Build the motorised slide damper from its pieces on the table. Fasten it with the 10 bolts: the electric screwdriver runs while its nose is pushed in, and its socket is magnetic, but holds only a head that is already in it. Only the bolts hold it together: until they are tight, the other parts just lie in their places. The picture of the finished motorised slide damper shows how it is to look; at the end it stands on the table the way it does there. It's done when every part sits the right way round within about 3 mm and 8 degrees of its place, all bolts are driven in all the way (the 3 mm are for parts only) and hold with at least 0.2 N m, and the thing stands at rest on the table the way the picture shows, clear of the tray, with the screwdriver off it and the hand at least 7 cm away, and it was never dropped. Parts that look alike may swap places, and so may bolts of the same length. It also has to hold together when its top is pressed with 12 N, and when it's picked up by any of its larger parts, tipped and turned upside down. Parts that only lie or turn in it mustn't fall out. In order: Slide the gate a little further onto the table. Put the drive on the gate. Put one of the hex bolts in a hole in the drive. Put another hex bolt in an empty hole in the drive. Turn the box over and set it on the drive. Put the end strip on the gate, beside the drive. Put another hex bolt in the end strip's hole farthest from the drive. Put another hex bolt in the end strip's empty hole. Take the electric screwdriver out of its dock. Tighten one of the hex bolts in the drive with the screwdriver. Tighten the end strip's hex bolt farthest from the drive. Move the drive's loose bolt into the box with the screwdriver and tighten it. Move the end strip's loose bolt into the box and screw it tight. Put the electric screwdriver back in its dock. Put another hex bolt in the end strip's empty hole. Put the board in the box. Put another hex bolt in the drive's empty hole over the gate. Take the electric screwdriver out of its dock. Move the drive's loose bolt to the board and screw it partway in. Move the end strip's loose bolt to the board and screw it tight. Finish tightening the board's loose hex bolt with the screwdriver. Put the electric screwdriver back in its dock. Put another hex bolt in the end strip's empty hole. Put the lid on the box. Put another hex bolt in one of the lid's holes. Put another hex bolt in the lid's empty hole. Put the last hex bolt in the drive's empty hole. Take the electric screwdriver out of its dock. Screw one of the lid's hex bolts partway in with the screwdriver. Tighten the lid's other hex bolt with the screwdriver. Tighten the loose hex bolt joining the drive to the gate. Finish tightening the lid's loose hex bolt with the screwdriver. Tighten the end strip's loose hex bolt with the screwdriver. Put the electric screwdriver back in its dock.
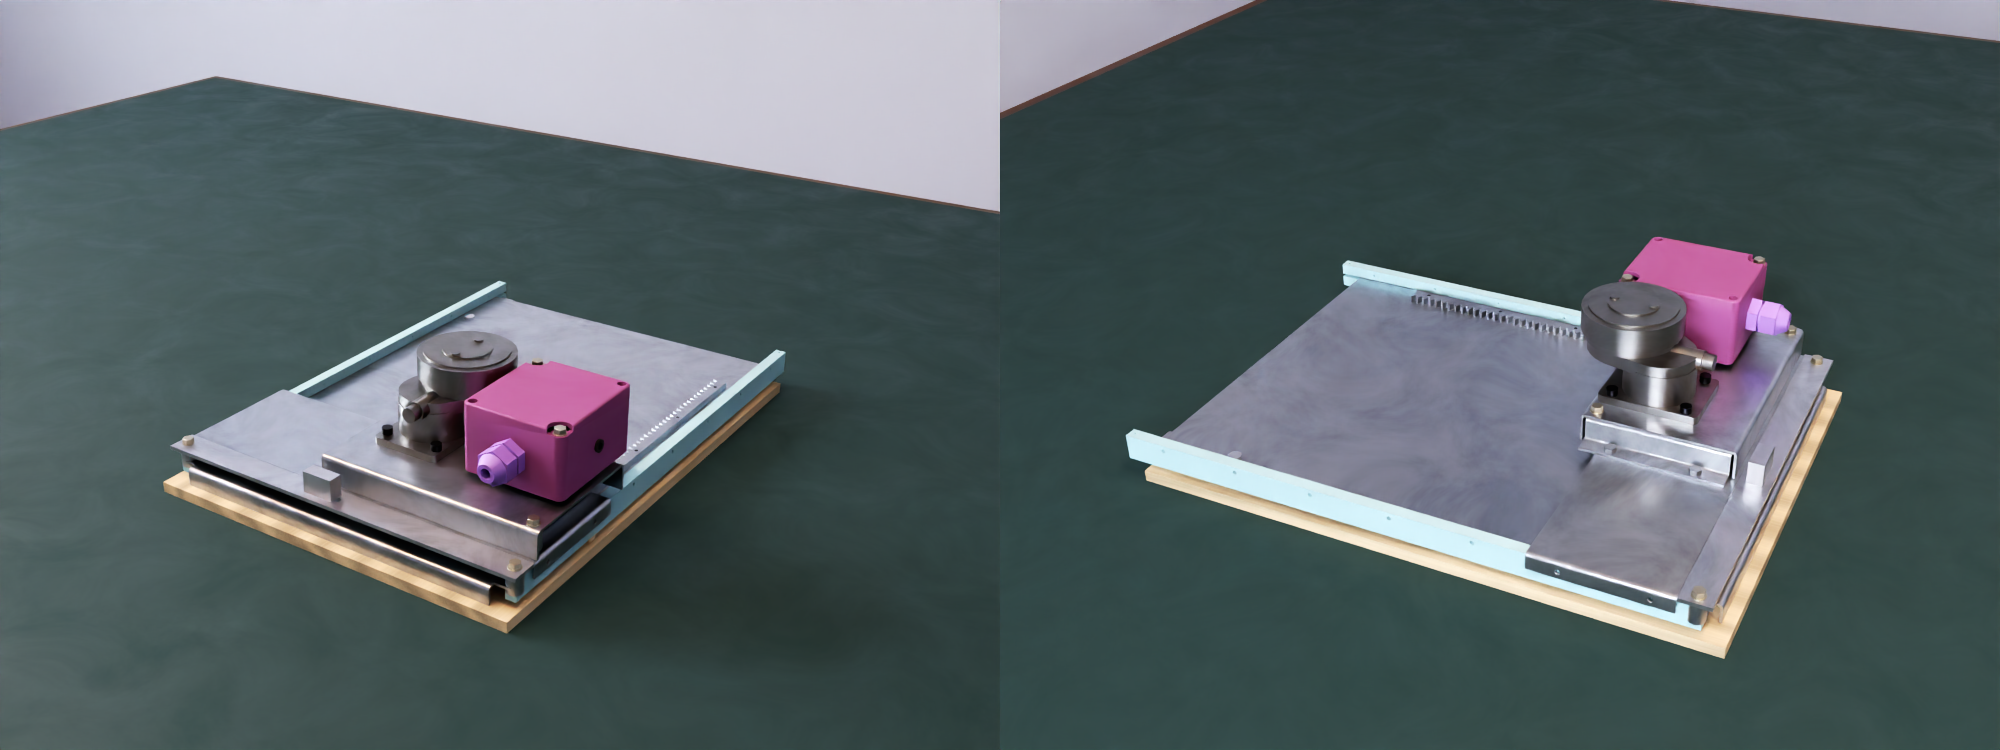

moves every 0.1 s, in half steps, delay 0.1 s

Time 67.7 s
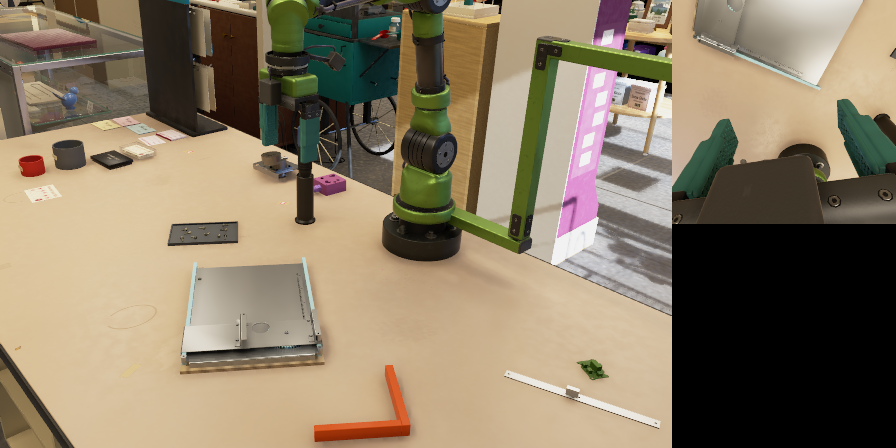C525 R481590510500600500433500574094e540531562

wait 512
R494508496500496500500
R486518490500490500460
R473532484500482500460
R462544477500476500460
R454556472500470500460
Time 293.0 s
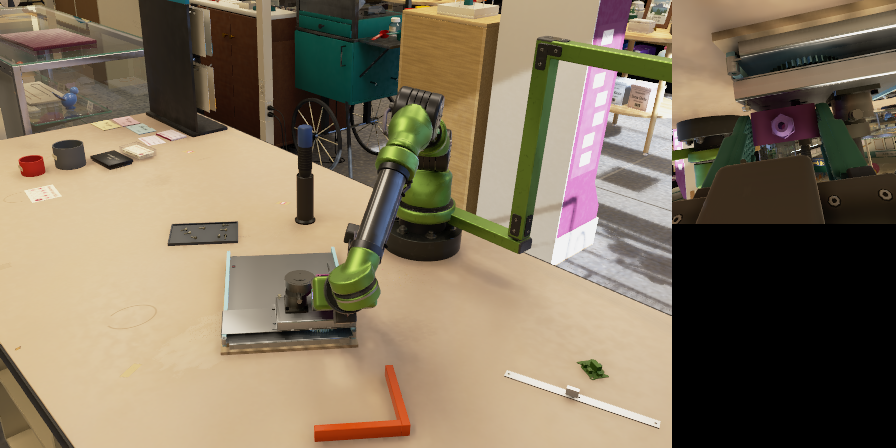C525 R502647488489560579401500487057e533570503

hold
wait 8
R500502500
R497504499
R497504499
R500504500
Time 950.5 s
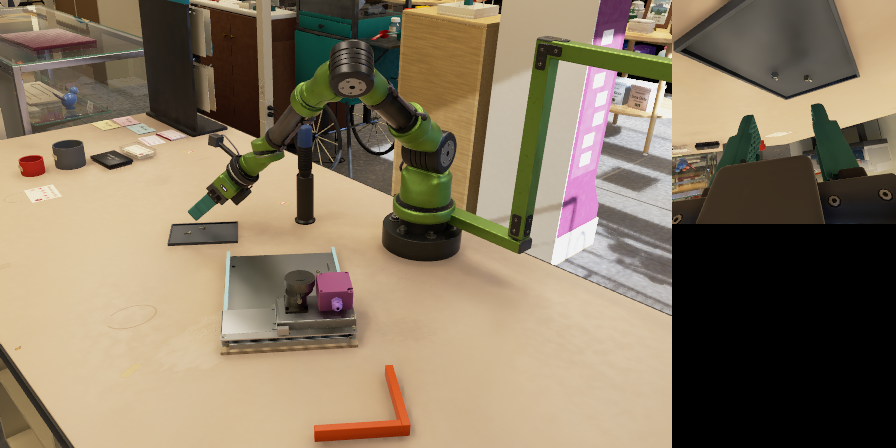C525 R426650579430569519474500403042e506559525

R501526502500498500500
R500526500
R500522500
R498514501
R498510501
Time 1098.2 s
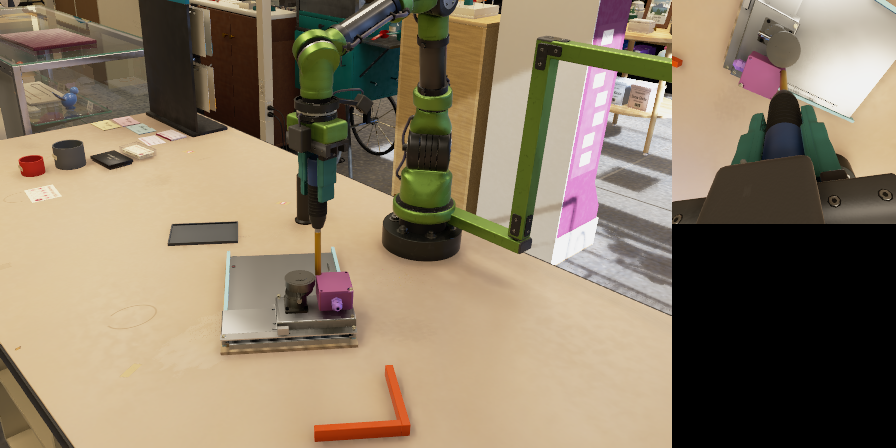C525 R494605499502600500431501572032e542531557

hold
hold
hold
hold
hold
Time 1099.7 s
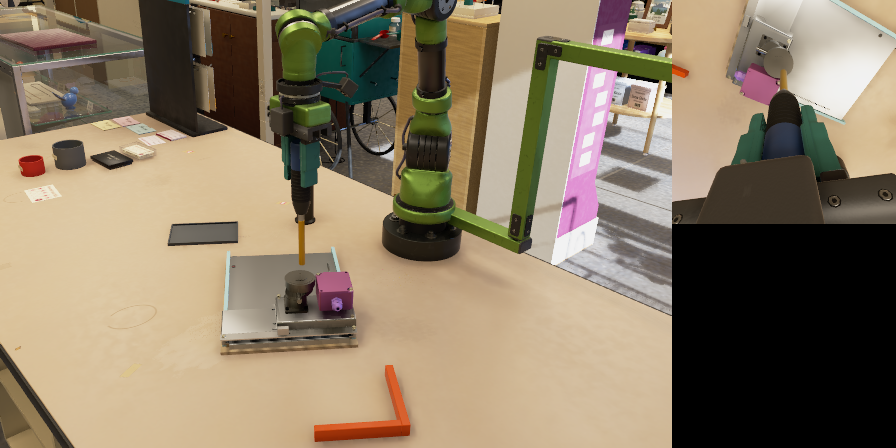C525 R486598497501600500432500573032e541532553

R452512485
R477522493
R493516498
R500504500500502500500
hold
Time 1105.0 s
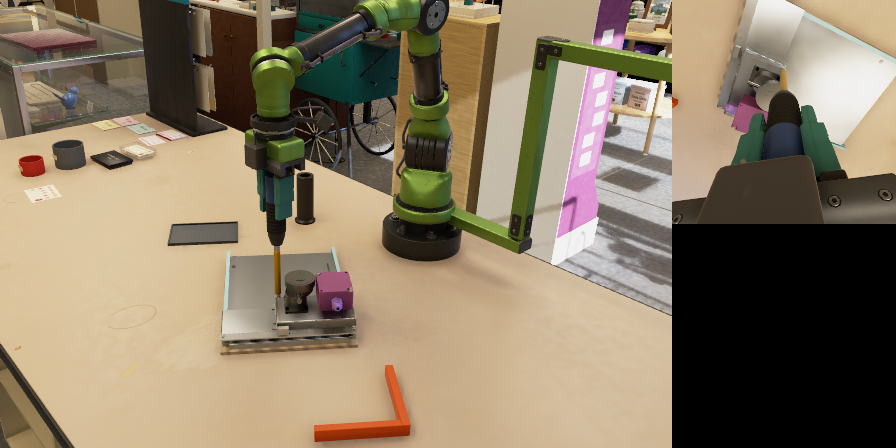C525 R477611494500600501433500574032e535536542

R500500500
hold
hold
hold
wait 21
R500496500499500498500
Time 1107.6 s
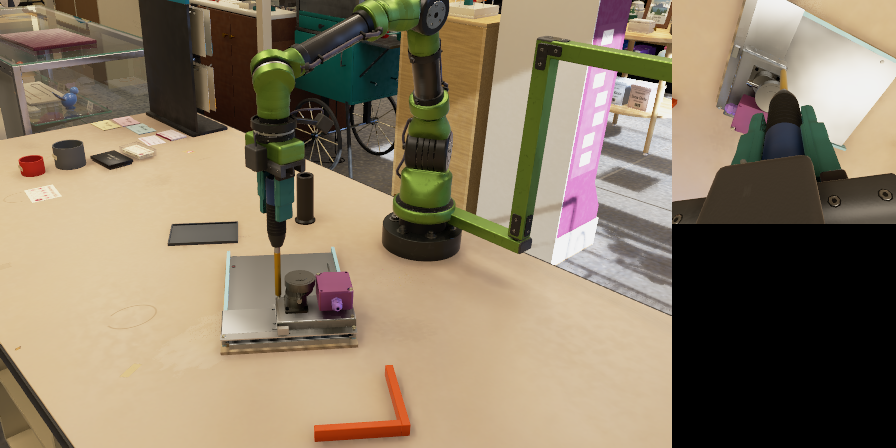C525 R477611494500600501433500574032e535536542

hold
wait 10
R500500500
R500502500
R500504500
hold
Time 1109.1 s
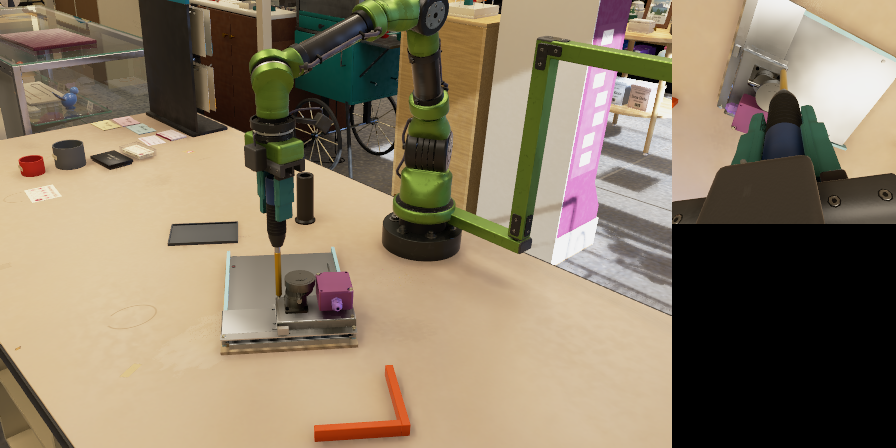C525 R477612494501600500433501574032e535536542

hold
R500500500
R500502500
hold
R498502501
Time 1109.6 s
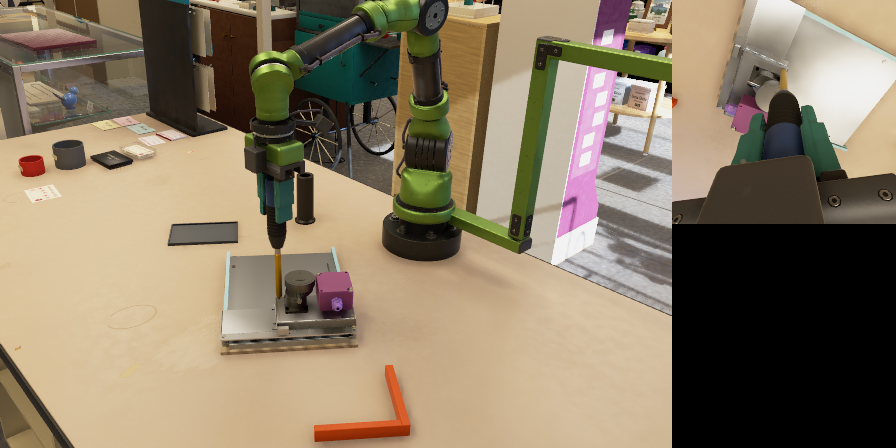C525 R477612494501600500433501574032e535536542

hold
R500504500
R500506500
hold
R500508500
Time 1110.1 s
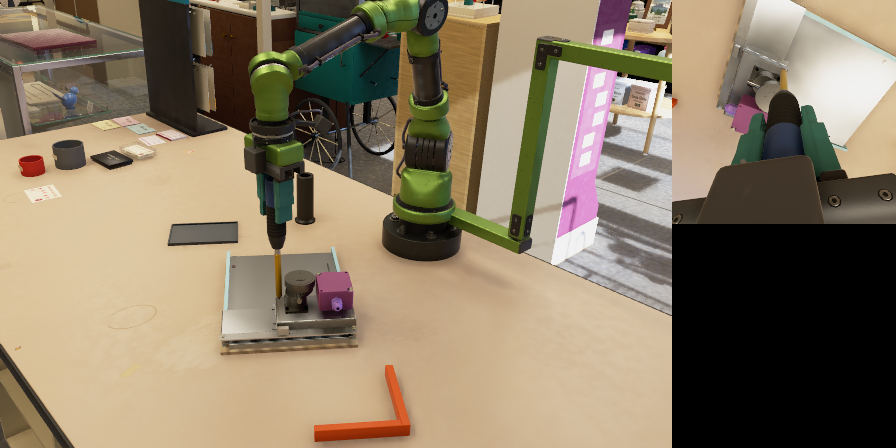C525 R477612494501600500433501574032e535536541

hold
R500508500
hold
hold
hold
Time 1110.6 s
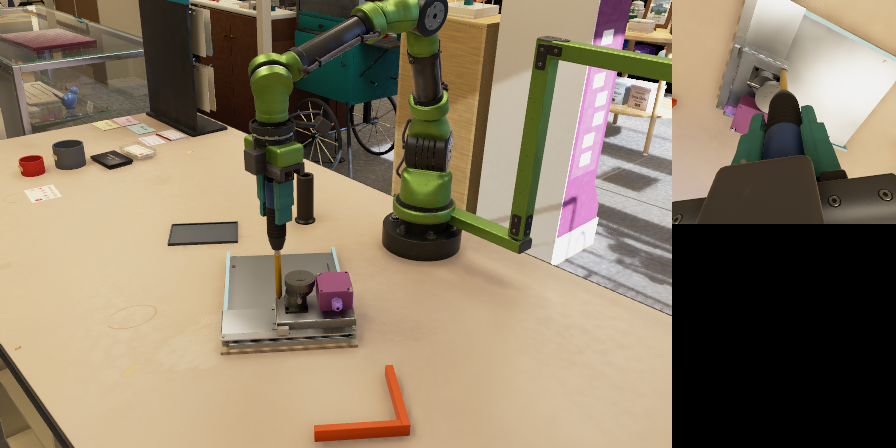C525 R477613494502600500433501574032e535536541

hold
hold
hold
hold
R500508500
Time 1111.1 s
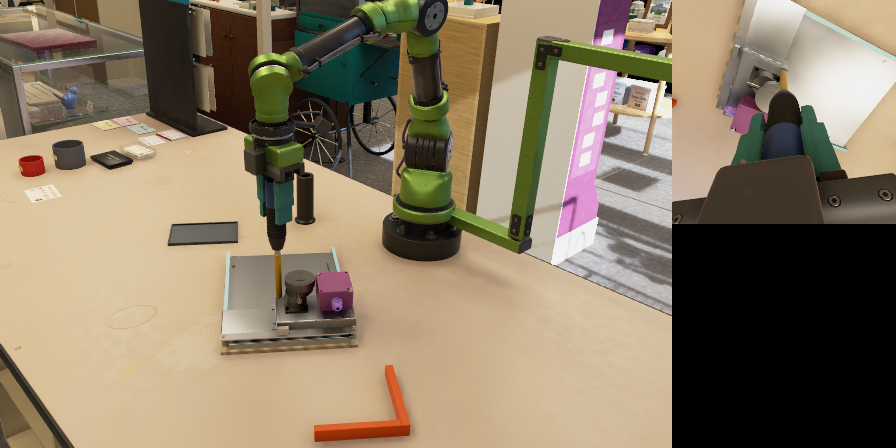C525 R477613494502600500433501574032e535536541

hold
hold
hold
hold
R500508500
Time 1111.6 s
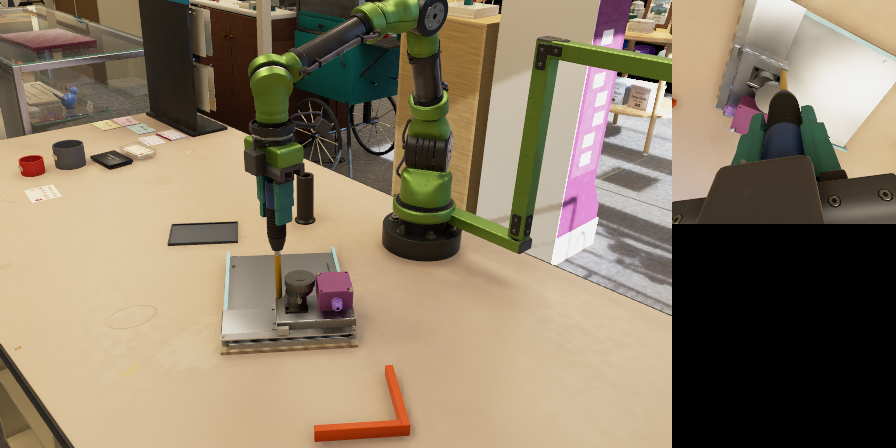C525 R477613494502600501433501574032e535536541

hold
hold
hold
hold
hold
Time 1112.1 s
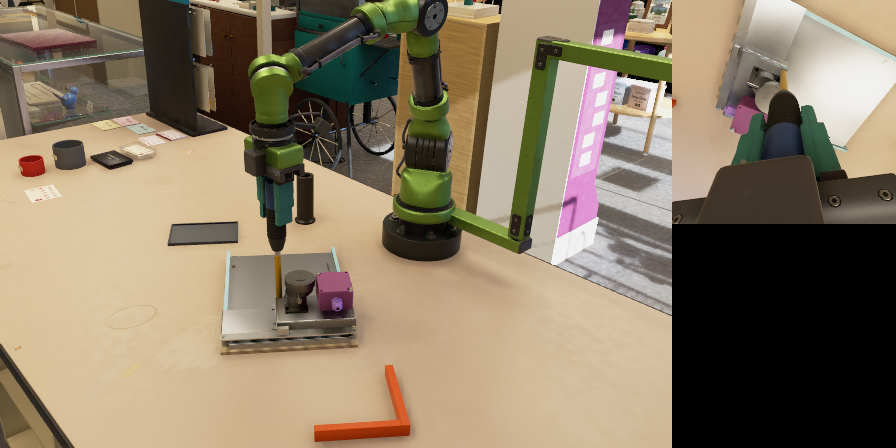C525 R477613494502600501433501574032e535536541

hold
R500508500
hold
hold
hold
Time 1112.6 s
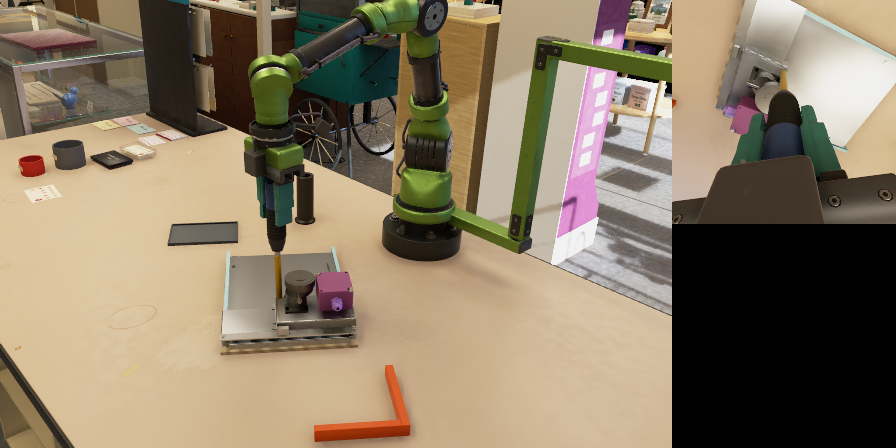C525 R477614494502600501433501574032e535536541

R500508500
hold
hold
hold
hold
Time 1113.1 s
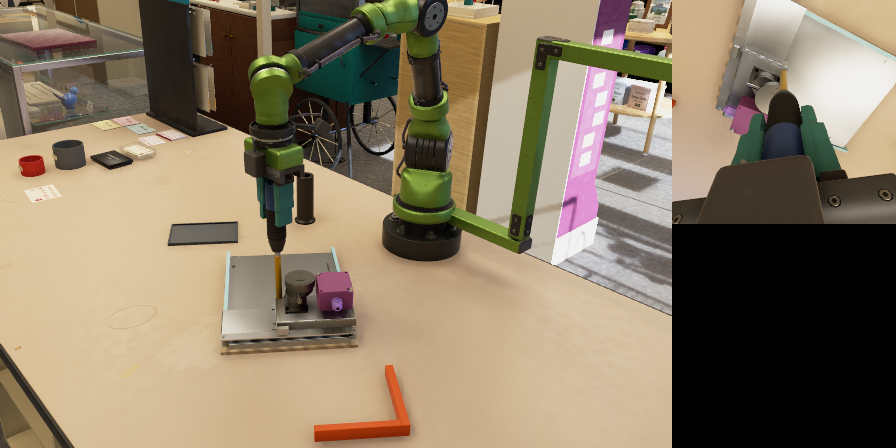C525 R477614494502600501433501574032e535536541

hold
R500508500
hold
R500508500
hold
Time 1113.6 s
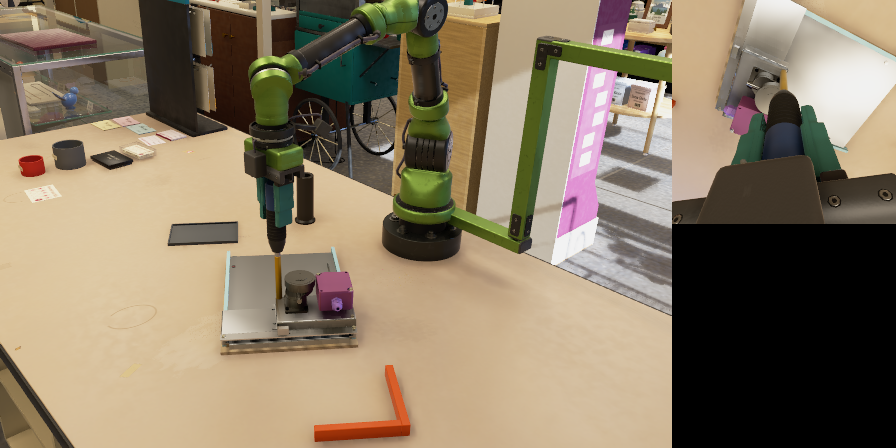C525 R477614494502600501433501574032e535536541

hold
hold
hold
hold
R501508502
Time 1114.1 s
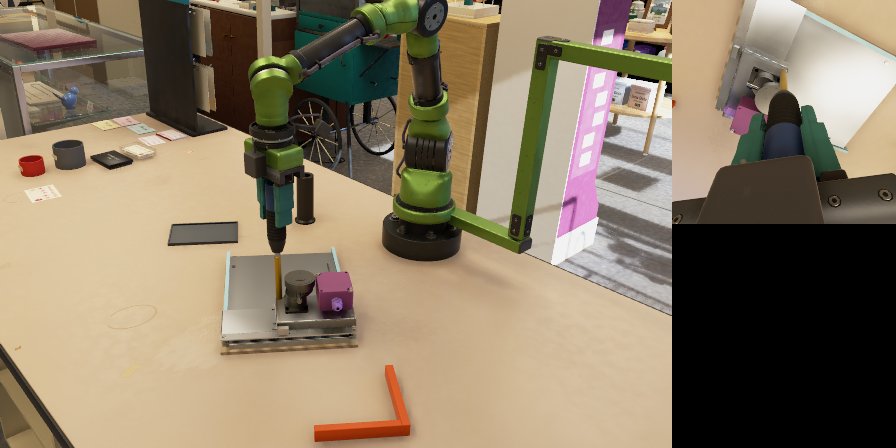C525 R477614494502600501433501574032e535536541

hold
hold
hold
hold
hold
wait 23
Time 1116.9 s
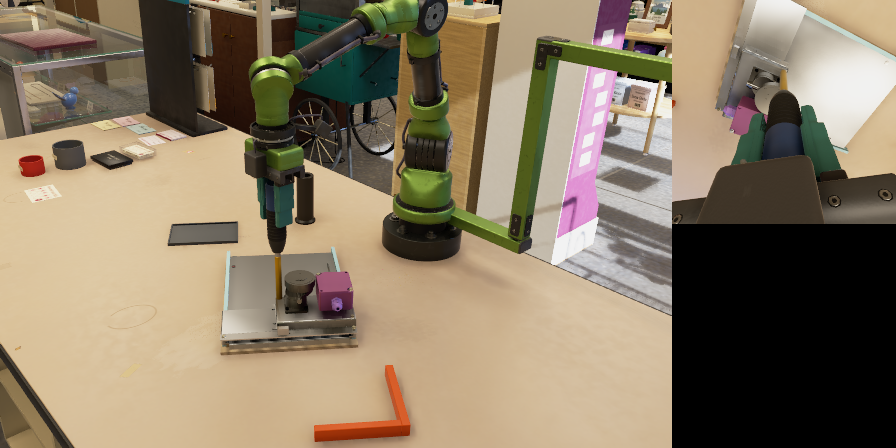C525 R477614494501600500433501574032e535536541

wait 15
R500506500
R500498500
R500488500
R500476500
R500462500
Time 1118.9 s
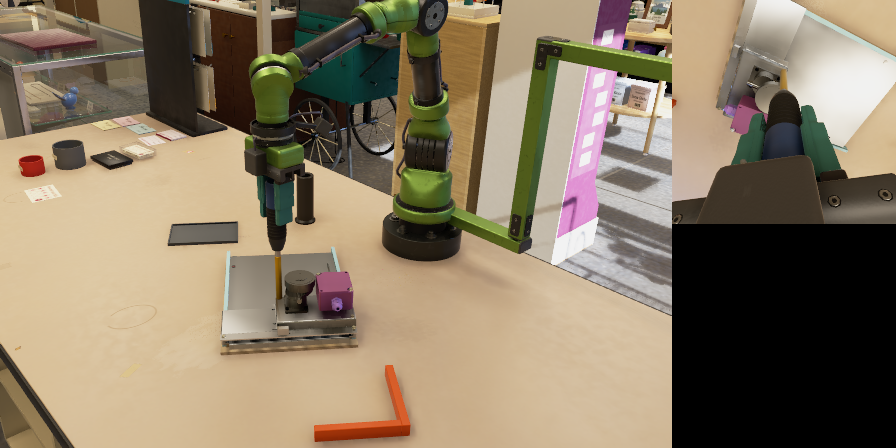C525 R477613494501600500433501574032e535536541

R499460498
R499462498
R499464498
R500464500
R506464498
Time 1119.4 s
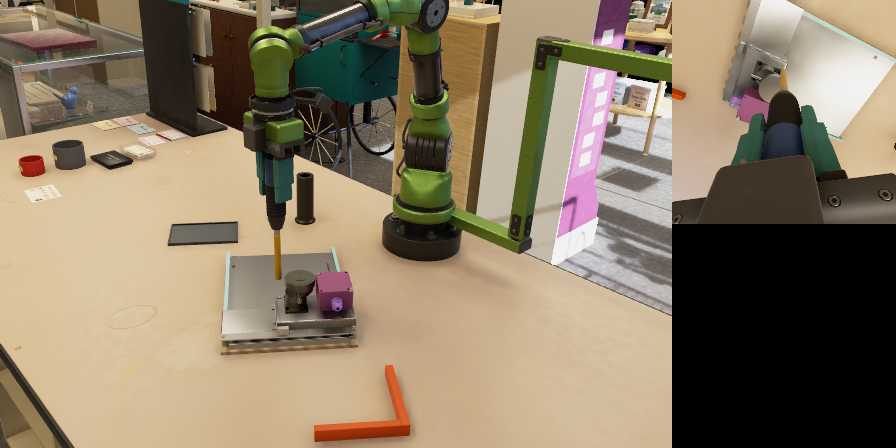C525 R477602494501600500433501574032e536535543

R513466495
R526472491
R537478489
R559486486
R578488481
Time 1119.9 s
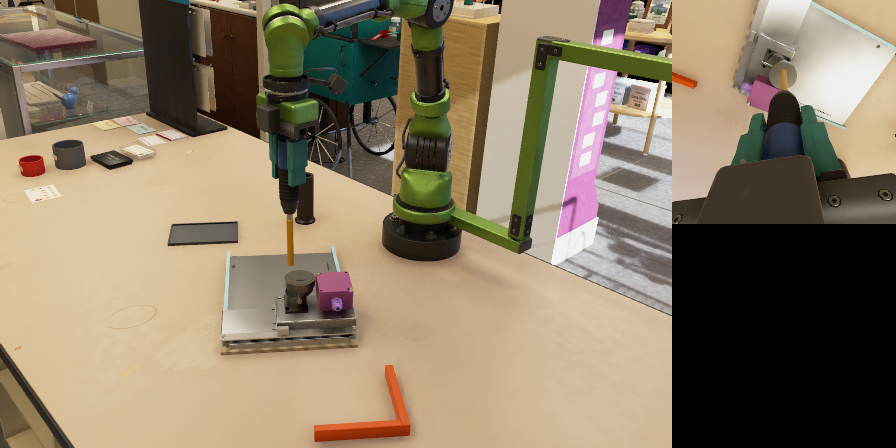C525 R484595492501600500433500575032e538534546

R591490477
R595496475500500500500
R578518479
R549536489
R524536496500500500500
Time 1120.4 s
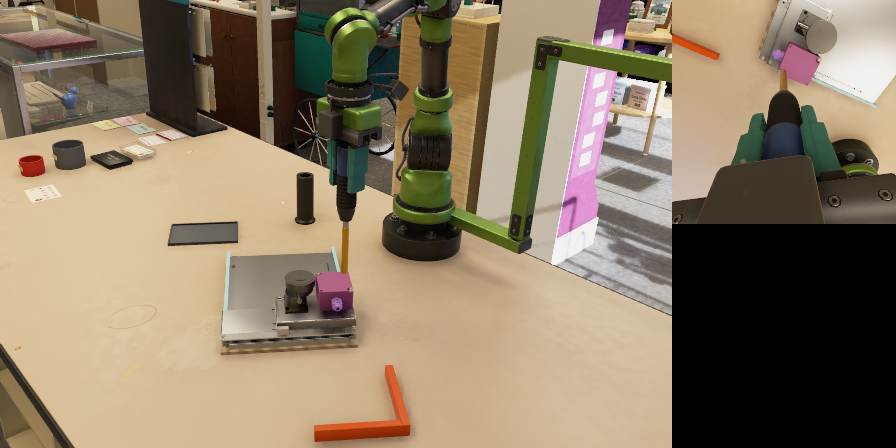C525 R507597487500600500433500574032e544531554

R506526498
R500512500
R498502501
hold
hold
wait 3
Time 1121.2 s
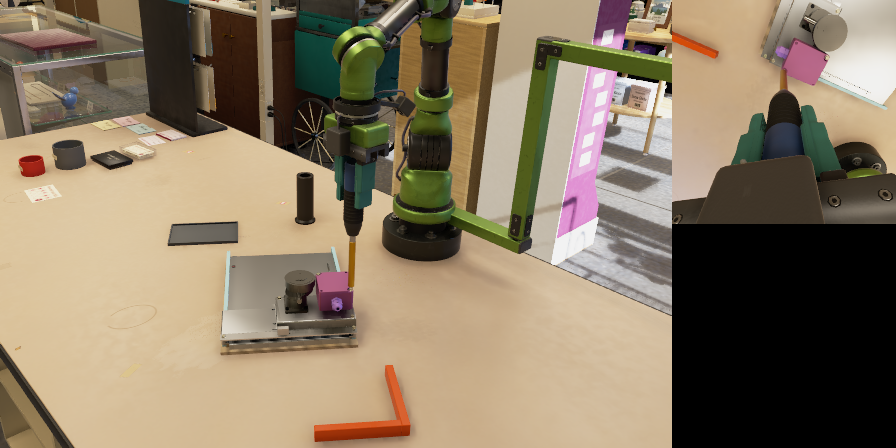C525 R508602487500600500433500574032e544531554

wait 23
R501502502
R501504502
hold
R500500500
hold
hold
hold
